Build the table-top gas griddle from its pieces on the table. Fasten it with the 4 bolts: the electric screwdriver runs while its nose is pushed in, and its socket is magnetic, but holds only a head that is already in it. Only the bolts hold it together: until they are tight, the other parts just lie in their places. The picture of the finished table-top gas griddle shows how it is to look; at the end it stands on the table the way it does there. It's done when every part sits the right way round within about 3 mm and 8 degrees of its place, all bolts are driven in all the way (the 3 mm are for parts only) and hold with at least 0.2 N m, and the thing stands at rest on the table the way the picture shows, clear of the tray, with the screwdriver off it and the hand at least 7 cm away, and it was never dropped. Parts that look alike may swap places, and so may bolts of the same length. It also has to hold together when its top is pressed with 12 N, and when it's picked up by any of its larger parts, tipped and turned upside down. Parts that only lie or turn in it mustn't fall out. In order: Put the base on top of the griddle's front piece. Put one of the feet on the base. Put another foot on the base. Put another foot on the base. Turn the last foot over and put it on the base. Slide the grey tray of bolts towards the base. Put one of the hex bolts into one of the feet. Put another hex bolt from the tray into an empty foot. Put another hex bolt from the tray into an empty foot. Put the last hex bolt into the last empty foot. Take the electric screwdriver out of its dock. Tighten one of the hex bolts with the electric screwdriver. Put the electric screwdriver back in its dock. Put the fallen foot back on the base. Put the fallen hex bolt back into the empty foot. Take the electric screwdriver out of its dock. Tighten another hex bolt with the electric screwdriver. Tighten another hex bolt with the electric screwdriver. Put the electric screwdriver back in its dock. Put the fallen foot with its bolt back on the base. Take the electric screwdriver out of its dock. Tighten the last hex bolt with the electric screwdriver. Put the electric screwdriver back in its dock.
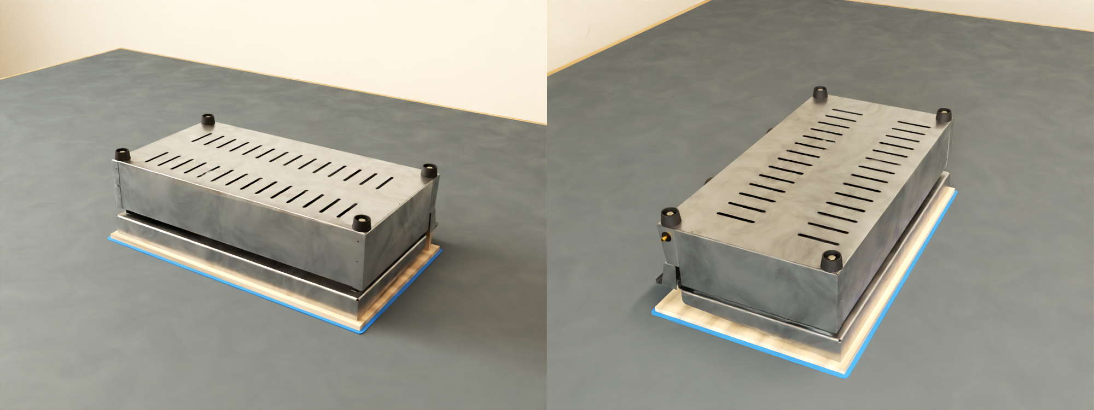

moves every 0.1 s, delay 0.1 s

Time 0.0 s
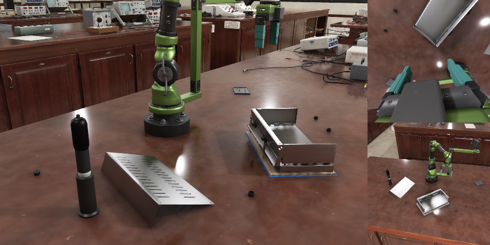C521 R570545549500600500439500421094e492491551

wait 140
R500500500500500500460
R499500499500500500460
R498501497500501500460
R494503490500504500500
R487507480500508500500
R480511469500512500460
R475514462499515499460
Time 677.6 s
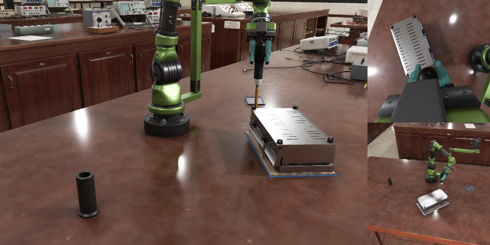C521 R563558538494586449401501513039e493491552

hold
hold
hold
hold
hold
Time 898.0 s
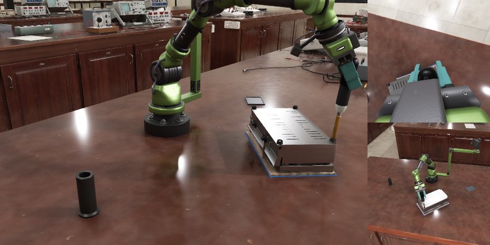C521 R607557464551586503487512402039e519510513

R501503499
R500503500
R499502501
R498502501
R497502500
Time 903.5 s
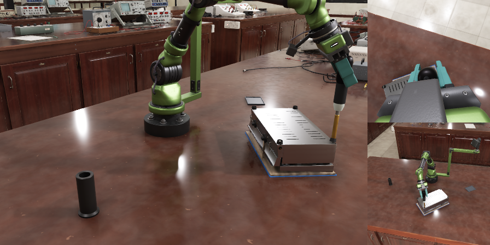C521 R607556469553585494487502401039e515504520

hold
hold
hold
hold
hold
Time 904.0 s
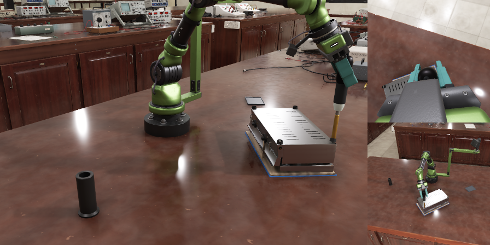C521 R607556469553585494487502401039e515504520

hold
hold
hold
hold
hold
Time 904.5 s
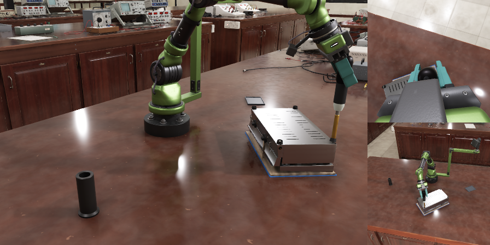C521 R607556469553585494487502401039e515504520

hold
hold
hold
hold
hold
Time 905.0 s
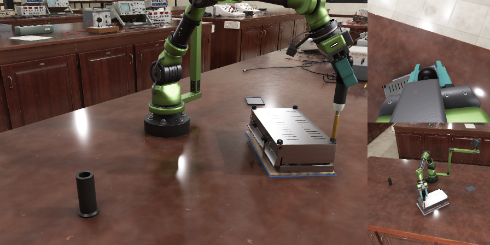C521 R607556469553585494487502401039e515504520

hold
hold
hold
hold
hold
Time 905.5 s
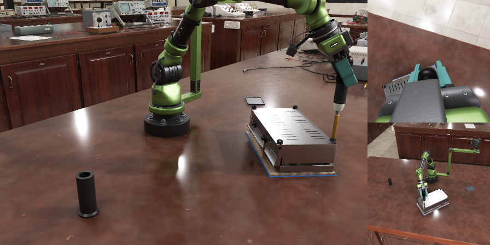C521 R607556469553585494487502401039e515504520

hold
hold
hold
hold
hold
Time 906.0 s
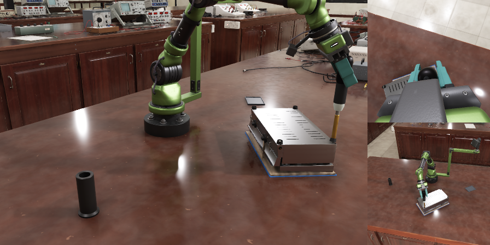C521 R607556469553585494487502401039e515504520

hold
hold
hold
hold
hold
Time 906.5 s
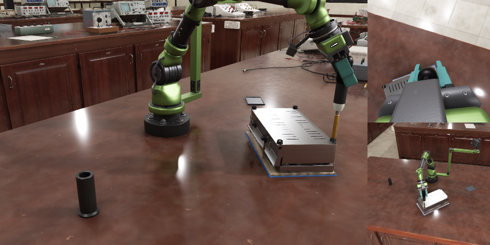C521 R607556469553585494487502401039e515504520

hold
hold
hold
hold
hold
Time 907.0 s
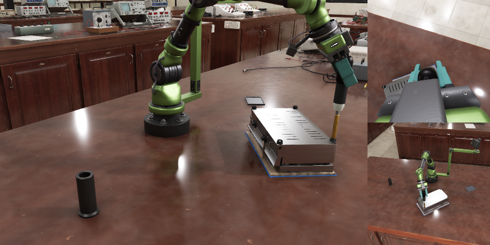C521 R607556469553585494487502401039e515504520

hold
hold
hold
hold
hold
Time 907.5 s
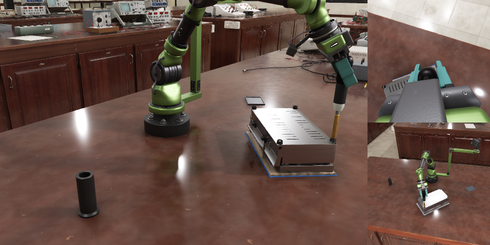C521 R607556469553585494487502401039e515504520

hold
hold
hold
hold
hold
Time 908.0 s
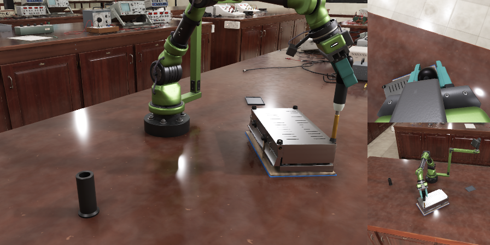C521 R607556469553585494487502401039e515504520

hold
hold
hold
hold
hold
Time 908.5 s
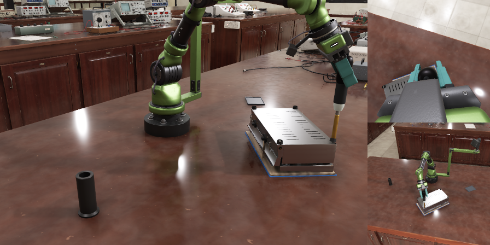C521 R607556469553585494487502401039e515504520

hold
hold
hold
hold
hold
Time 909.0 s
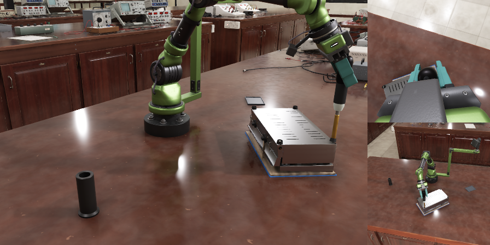C521 R607556469553585494487502401039e515504520

hold
hold
hold
hold
hold
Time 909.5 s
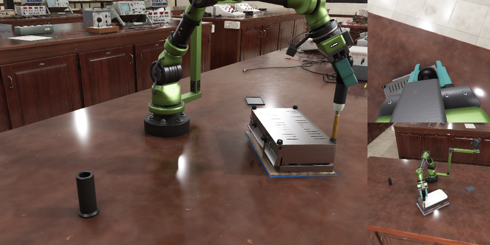C521 R607556469553585494487502401039e515504520

hold
hold
hold
hold
hold
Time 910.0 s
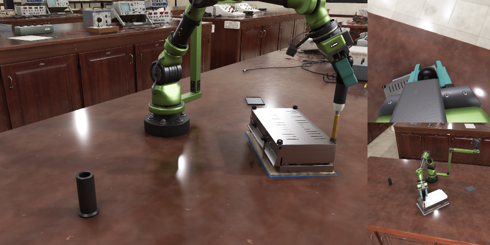C521 R607556469553585494487502401039e515504520

hold
hold
hold
hold
hold
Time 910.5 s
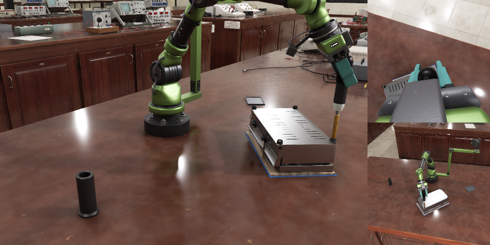C521 R607556469553585494487502401039e515504520

hold
hold
hold
hold
hold
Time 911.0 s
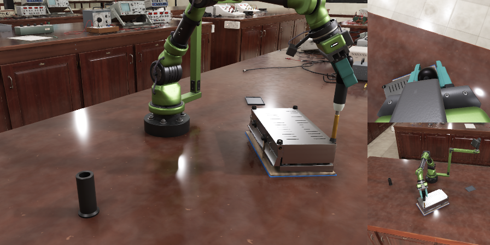C521 R607556469553585494487502401039e515504520

hold
hold
hold
hold
R500500499
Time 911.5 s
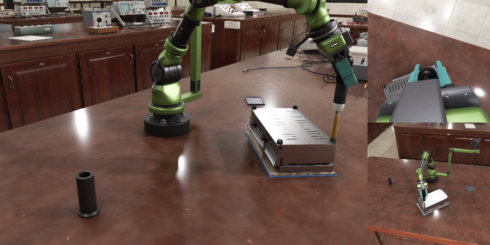C521 R607556469553585494487502401039e515504520

hold
R499500498
hold
hold
hold
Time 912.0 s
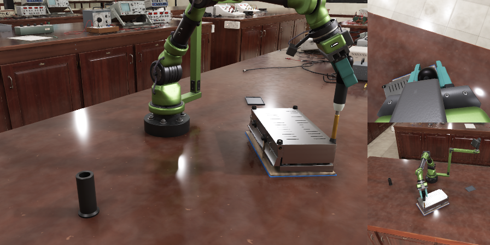C521 R607556468553585495487502401039e515504520

hold
R499500498
hold
hold
hold
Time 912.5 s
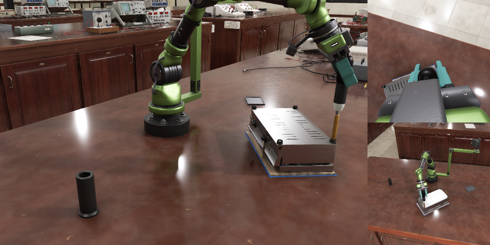C521 R606556468553585494487502401039e515504520

R499501499
hold
hold
hold
hold
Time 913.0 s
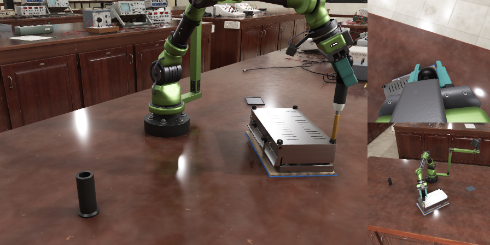C521 R606556468553585495487502401039e515504520

R500502499
hold
hold
hold
hold
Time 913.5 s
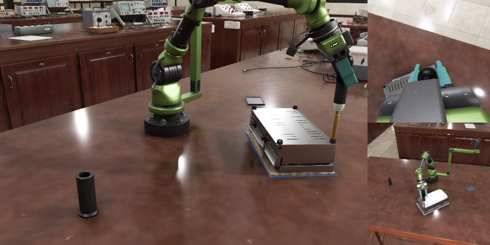C521 R606556468553585494487502401039e515504520

hold
hold
hold
hold
hold
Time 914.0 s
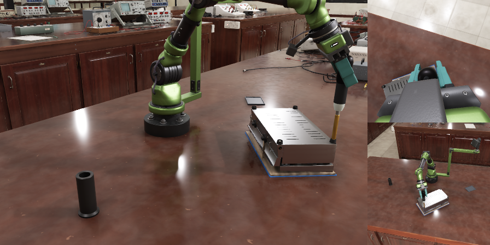C521 R606556468553585494487502401039e515504520

hold
hold
hold
hold
hold
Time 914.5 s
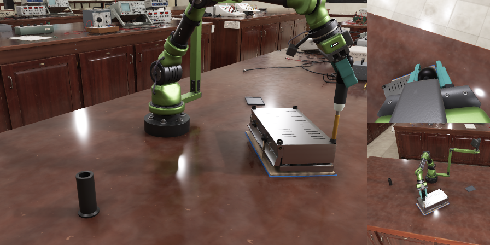C521 R606556468553584494487502401039e515504520

hold
hold
hold
hold
hold
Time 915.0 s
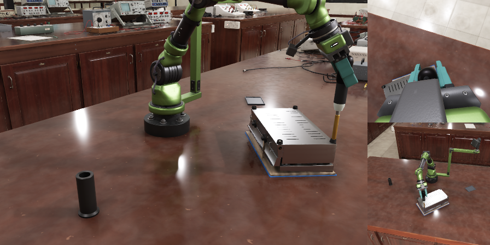C521 R606556468553584495487502401039e515504520

hold
hold
hold
hold
hold
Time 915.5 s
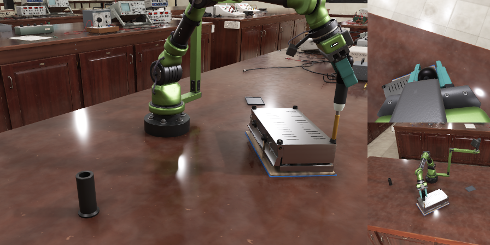C521 R606556468553584495487502401039e515504520

hold
hold
hold
hold
hold
